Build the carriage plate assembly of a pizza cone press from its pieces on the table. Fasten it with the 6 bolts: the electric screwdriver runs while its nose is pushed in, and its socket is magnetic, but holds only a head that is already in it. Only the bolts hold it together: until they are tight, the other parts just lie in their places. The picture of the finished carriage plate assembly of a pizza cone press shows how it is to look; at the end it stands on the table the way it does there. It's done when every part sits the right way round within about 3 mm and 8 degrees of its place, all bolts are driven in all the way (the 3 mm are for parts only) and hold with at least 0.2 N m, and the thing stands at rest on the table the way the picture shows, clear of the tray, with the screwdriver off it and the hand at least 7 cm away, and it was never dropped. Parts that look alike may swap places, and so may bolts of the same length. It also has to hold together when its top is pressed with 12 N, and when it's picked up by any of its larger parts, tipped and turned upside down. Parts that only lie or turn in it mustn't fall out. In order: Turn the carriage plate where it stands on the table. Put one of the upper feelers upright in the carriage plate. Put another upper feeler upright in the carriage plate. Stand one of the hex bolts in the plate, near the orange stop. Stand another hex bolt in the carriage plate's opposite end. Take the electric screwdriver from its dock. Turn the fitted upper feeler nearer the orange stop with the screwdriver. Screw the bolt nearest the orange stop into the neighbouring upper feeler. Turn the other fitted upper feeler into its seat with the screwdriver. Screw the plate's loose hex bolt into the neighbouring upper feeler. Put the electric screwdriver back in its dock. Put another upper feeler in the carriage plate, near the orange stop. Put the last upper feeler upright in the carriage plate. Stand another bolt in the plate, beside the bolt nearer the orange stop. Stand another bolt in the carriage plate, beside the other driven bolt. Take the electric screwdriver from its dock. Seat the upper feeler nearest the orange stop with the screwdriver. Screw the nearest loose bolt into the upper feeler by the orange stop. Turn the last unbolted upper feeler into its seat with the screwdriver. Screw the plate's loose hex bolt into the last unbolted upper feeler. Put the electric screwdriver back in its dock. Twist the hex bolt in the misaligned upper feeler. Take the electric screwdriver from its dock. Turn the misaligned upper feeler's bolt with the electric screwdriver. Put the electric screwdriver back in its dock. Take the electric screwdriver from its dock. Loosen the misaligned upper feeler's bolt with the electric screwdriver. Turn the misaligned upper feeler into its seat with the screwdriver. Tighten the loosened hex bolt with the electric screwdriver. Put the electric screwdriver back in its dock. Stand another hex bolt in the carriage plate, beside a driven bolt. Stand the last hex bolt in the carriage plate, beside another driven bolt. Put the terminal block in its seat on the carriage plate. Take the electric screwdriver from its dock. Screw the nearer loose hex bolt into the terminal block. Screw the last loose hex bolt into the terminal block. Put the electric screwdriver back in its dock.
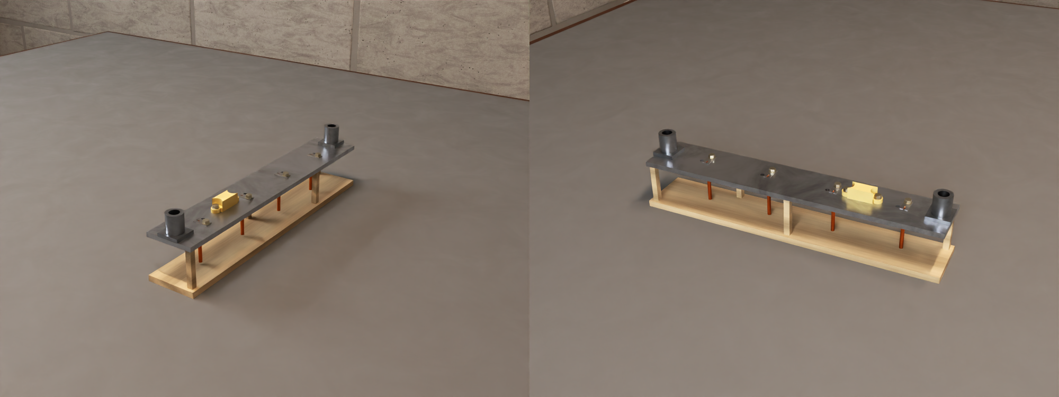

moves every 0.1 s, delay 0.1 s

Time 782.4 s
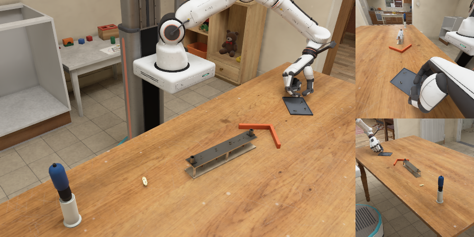C534 R637674555519585451403508477000t524551654i526583656m509562605r486557593l470556584e570567600

R497503486500496499500
R498504495
R499502499
R499500500500500500500
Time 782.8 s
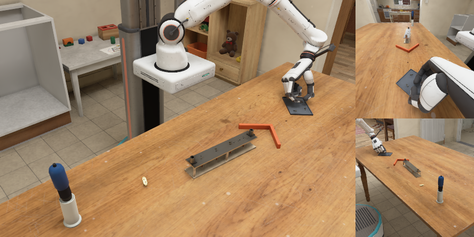C534 R637676548524585454405510470000t524551654i526583656m509562605r486557593l470556584e568564597

hold
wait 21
R500499499
R500499497500499500500
R500499493500498501500
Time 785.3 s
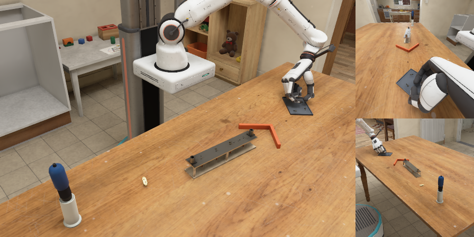C534 R637676548524585454405510470000t524551654i526583656m509562605r486557593l470556584e568564597

R501500490499497502500
R502501488499496502500t500501500
R501502489499497502500
R500502492499498501500
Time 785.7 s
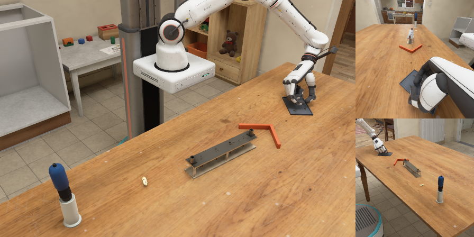C534 R638676544524586454406507465000t524551655i526583656m509562605r486557593l470556584e569565596

R500504497
R500505499
R500504500
R499503500
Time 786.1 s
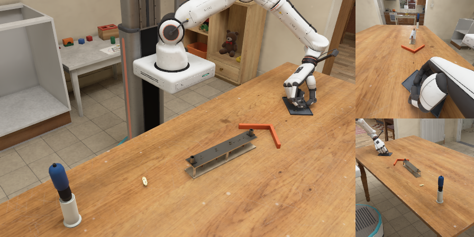C534 R638678542524585454407506464000t525552654i526583656m509562605r486557593l470556584e570567595

R499502500
R498501500
hold
hold
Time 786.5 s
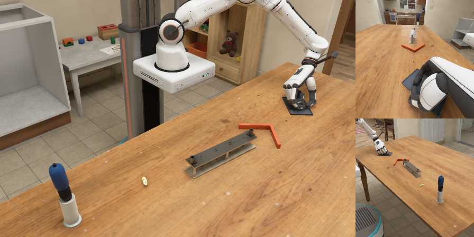C534 R639680542524585454407506464000t525552654i526583656m509562605r486557593l470556584e571568595

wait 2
R499499500
R500500500500499500500
R500500499
R500500499
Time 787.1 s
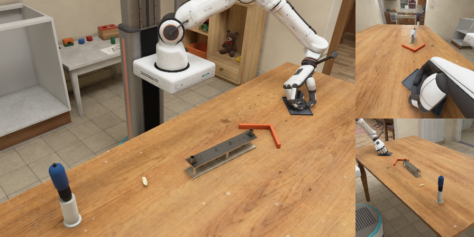C534 R638680542524585454407506463000t525552654i526583656m509562605r486557593l470556584e571568595

hold
R499500500t500498501
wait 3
Rt499500501i500498500
Rt499503501i500495500
hold
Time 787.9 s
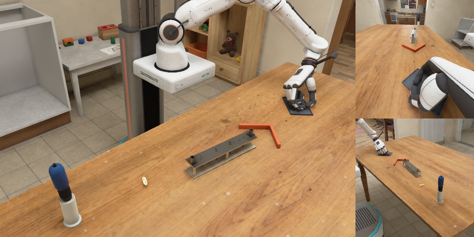C534 R639680541524585454407506463000t525553654i526582657m509562605r486557593l470556584e571568595

Rt500504500i501495500
Rt500503500i501495500
Rt500503500
Rt500500499i500498499
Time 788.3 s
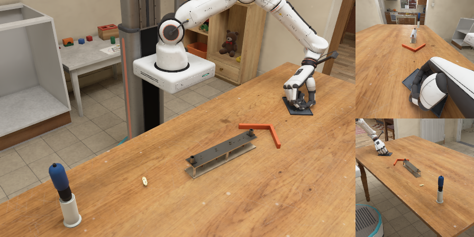C534 R639680541524585454407506463000t525557654i527576657m509562605r486557593l470556584e571568595

Rt500501499i500498498m500500497r499500497l500500497
Rt500502499m500500495r500500496l501500496
Ri500498499r500500496
Rm500500496r500501496l500501497
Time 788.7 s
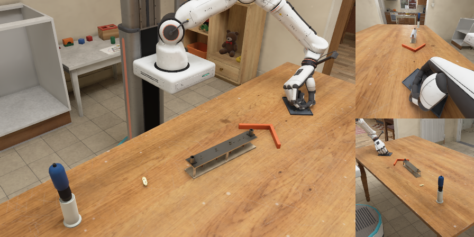C534 R639680541524585454407506463000t525557654i527575656m509562601r486557590l470556581e571568595

Rm500500496l500501498
Rl500501498
Rr500501499
hold
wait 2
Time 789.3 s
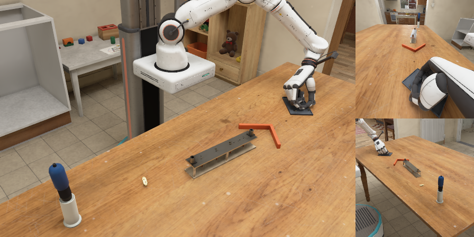C534 R639680541524585454407506463000t525558654i526575656m509562597r486559586l470557578e571568595

R499497500
R499495500
R499493500
R499492500
R499492501
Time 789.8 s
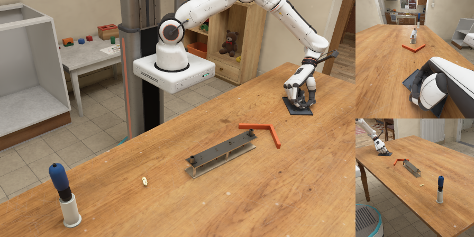C534 R639679541524585454407506463000t525558654i526575656m509562597r486559586l470557578e570567595

hold
R499498500
hold
hold
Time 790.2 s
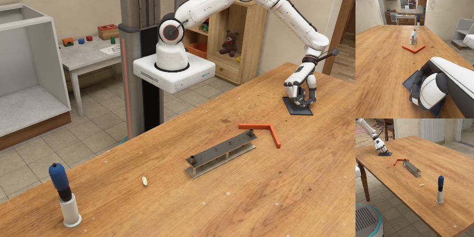C534 R639677541524585454407506463000t525558654i526575656m509562597r486559586l470557578e570566595

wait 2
R498500500
R498501500499500500500
R498503500
R499504500
R499503500
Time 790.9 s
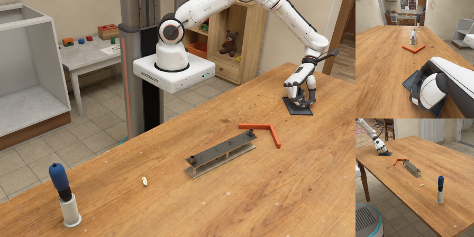C534 R638678541524585453407506463000t525558654i526575656m509562597r486559586l470557578e570567595

R498501500t500501500
Rt500499500i500501500m500500502r500499502l500499502
Rt499495500i499505500m500501505r500500503
Rt500494500i499507500m500502505r499501505l500500504
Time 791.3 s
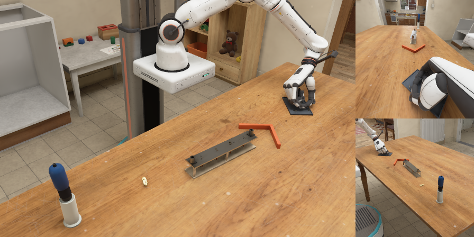C534 R638679541524585453407506463000t525557654i526576656m509562597r486558587l470557578e570567595

Rm500500503r500500503l500500504
Rm500500503r500500503
Rr500499502
Rm499500502l501499501
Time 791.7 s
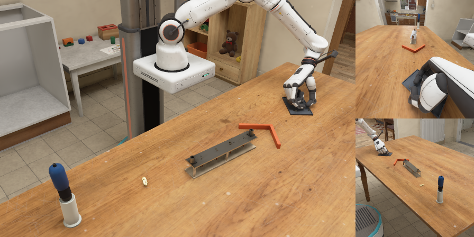C534 R638679541524585453407506463000t525551654i526582656m509562603r486558592l469556583e570567595

Rm499499502r500499501
Rr500499501
Rm500500501
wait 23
R499498500
R499493500
R498488503
R494487512
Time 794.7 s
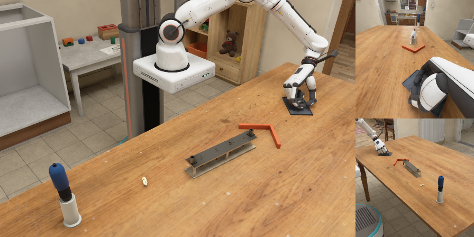C534 R638679541524585453407506463000t525551654i526583657m509562606r486557594l470555584e570567595

R491489521501500500500
R493497516
R497504506
R499505500
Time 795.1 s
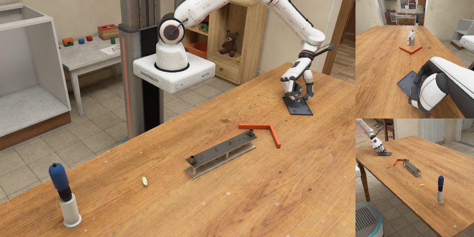C534 R636674548524585454407506463000t525551654i526583657m509562606r486557594l470555584e567562598

hold
hold
hold
hold
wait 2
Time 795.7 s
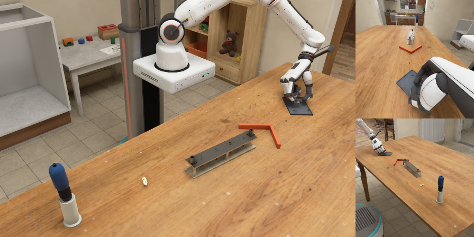C534 R636676548524586454407506463000t525551654i526583657m509562606r486557594l470555584e568563598

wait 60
R500499500500501500500i500499500
R502500498500503500500
R504501496500506500500
R508502493500509500500t500504499i500496498m500500498r500500498l500501499
R510502491500511500500t501508497i502492496m500499495r500500496l501501497
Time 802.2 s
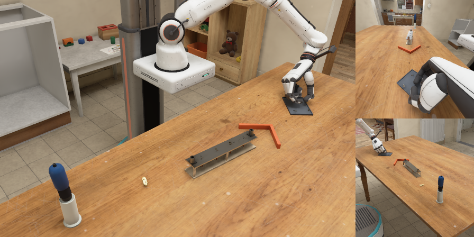C534 R637676547521586453406506468000t525551654i526583657m509562605r486557594l470555584e570566597

R511502490500512499500t502514494i503487493r500500496l501501496
R510502491499512499500t501512494i502489494m500500495r500500496l501501496
R507503493499509500500t501513494i501488494m500500495r500500496l501501496
R503503493500505500500i502488495r500501496
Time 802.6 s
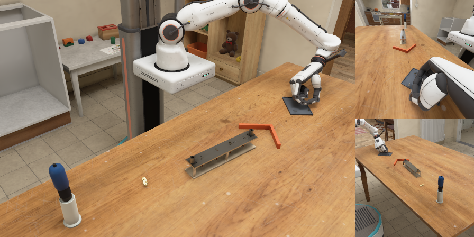C534 R642677544512586450401506485000t526559651i528575653m509561600r486557589l470556580e576579594

R500502493500502499500t502513494m500500496r500501496l500501497
R498501494t502515493i502487494m500500496r500501496l500500497
R497500495i500487493m500500496r500501496l500501497
R497499495t502515492m500501496r500501496l500501497
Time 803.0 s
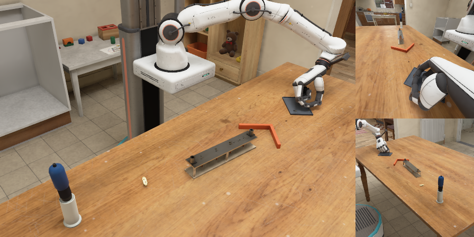C534 R643679541510585449401506490000t526560652i532573654m509561594r486558584l470558576e578584592

R497499495t502516492i498487493r499501497
R498497496t503514493i503488494m500501500r499501499
R498493498t502506497i501495498m500499506r499500504l501499502
R498491502t500495500i499505501m500500509r500502508l501498508
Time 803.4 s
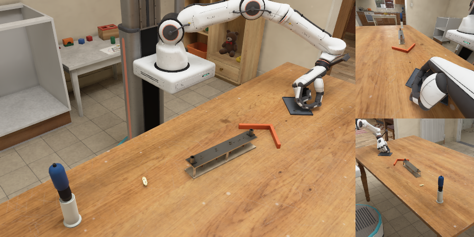C534 R642679539510585449401506490000t524559653i527574654m509562591r486559581l469559573e577583591

R498493507t500492501i498508502m500500509r500498510l500498506
R497496511i499507501m500500505r500499506l500499503
R497497512i499504501m500500503r500500503l500500502
R497497511m500500505r500500503l500500502
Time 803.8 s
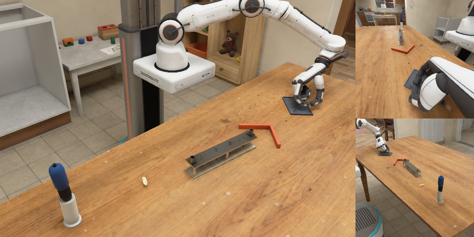C534 R641676541510585449401506490000t525553654i527581656m509562601r486558590l469556580e576581592

R497498509m500500503l500500502
Ri499500500m500500503l500500502
R498499501l501500502
hold
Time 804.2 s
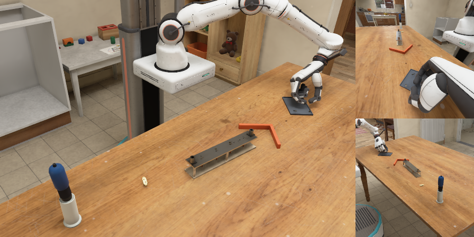C534 R641676545510585449401506490000t525551654i526582657m509561605r486558593l469556582e576579594

Rl501499501
Rl500499501
hold
R499499500
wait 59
R499499499
R499499497501500500500
R499499494503501501500
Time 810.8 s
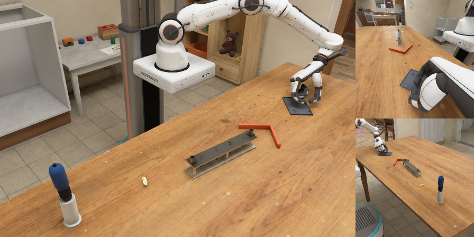C534 R641676545510585449401506490000t525551654i525583657m509561605r486557593l470555584e576579594

R499499490504501501500
R500499486505501502500
R500498485505501502500
R500499486504501501500
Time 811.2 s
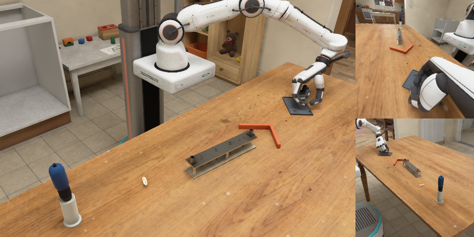C534 R641676541507588454400504492000t525551654i525583657m509561605r486557593l470555584e577582590

R499502491503501501500
R499503495
R499504499
R499503501500499500500
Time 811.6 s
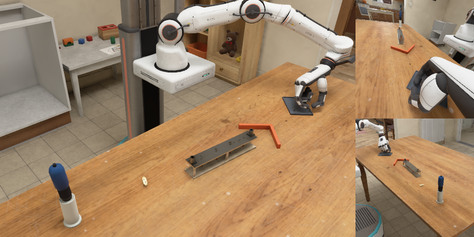C534 R641677537505591458400502494000t525551654i525583657m509561605r486557593l470555584e577586587

R499503501
R499503500
hold
R498500500
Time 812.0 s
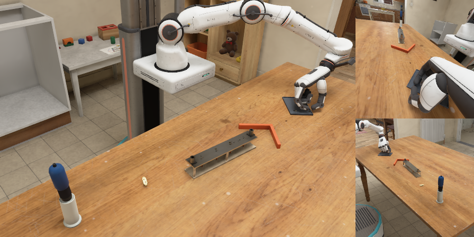C534 R641679537505591459400502493000t525551654i525583657m509561605r486557593l470555584e578587587

hold
hold
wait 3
R499499501
hold
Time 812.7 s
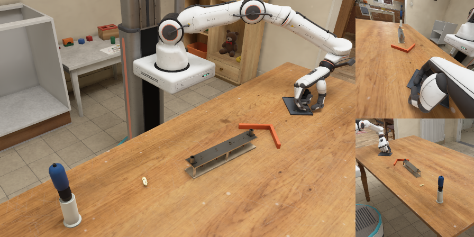C534 R641679537505591459400502493000t525551654i525583657m509561605r486557593l470555584e578586587

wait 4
Rt500502500i501497500
Rt500505500i501495500
hold
Rt500504500i500495500
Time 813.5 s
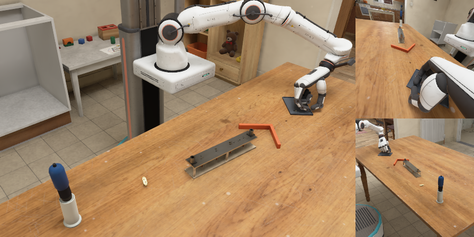C534 R641679537505591459400502493000t525552654i526581657m509561605r486557593l470555584e578586587

Rt500503500i500495500
Rt499503500
Rt500500499i500499499
Rt500502499i501496498m500500497r500500497l501501498
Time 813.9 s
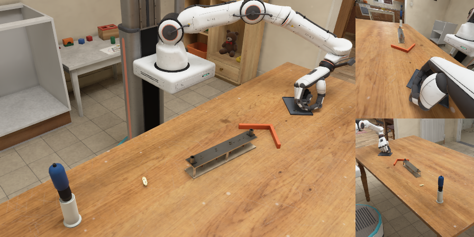C534 R641679537505591459400502493000t525557655i526575657m509561605r486557593l470555584e578586587

Rt501502499m500499495r500500496l501501496
Rt500503499r500500496
Rm500500495r500500496l500500496
Rm500500496r500500496l500500497
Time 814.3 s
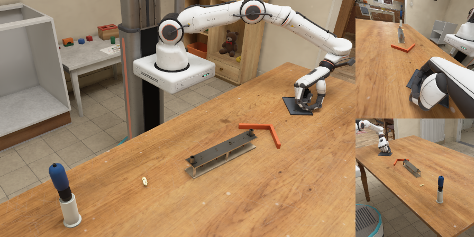C534 R641679537505591459400502493000t525558654i527573657m509561601r486557590l470556581e578586587

Rm500500496r500501496l500501497
Rm500501497r500501497l500501498
Rm500501497r500502498l500501498
Rm500502498r500501498
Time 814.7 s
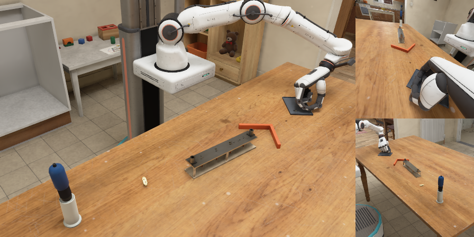C534 R641679537505591459400502493000t524558654i527574657m509562596r486558585l470557577e578586587

R499498500
R499497501
R499496501
R498495500
R498493500
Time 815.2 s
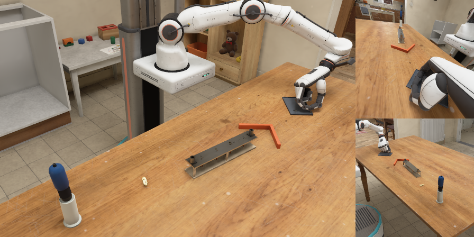C534 R641678537505591458400502493000t524558654i527574657m509563594r486559584l469558576e578586587

R498491500
R499491500
R499493499
R499496499
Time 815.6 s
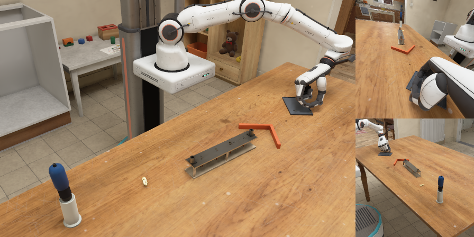C534 R641675537505591459400502493000t524558654i527574657m509563594r486559584l469558576e577584587

hold
hold
hold
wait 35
R499498501501500500500t501506497i501494497m500499501r500500501l501500501
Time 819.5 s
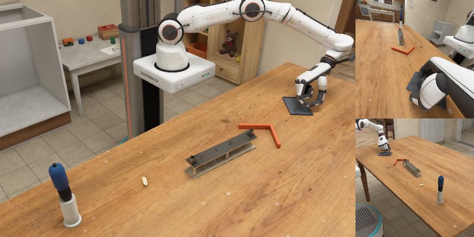C534 R641674537505591459400502493000t524558654i527574657m509563594r486559584l469558576e577584587

R499498502503499500500t502512494i502489493
R498497502507497501500
R497496503511495501500t501506497i501496496m500500503r500499503l500499502
R497496504513494502500t500498500i499504500r500499507l500500504
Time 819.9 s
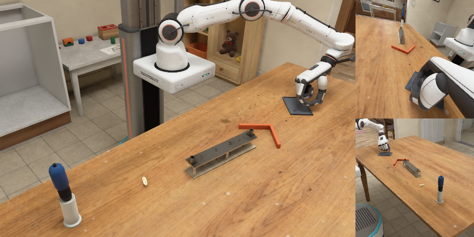C534 R641674538505594466401502490000t524559653i527573656m509562595r486559585l470558577e576583586

R497496504514494502500t500492501i499509501m500497506r500499507l500500505
R498497503512494502500t500494501i499506501m499498506r500499506l500500504
R498498503508496501500t500494501i499505501
R497500503505498500500m500501503l500499502
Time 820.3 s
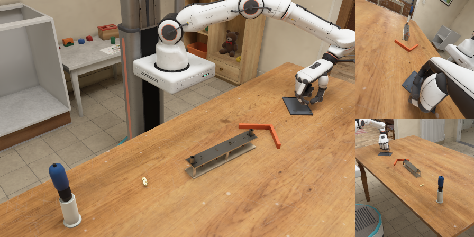C534 R640673541505599484402502481000t524553654i526581657m509560602r486557593l470557582e575580584

R498499501502499500500m500501502
Rm500501502
Rm500502502l500499501
hold
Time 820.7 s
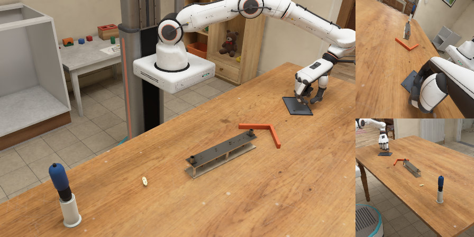C534 R640673541505599487402502480000t524551655i525583657m509561605r486557594l470556584e575580583

hold
hold
hold
Rl501500500
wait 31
R499499498501500500500
R499500496
R500502492502500500500
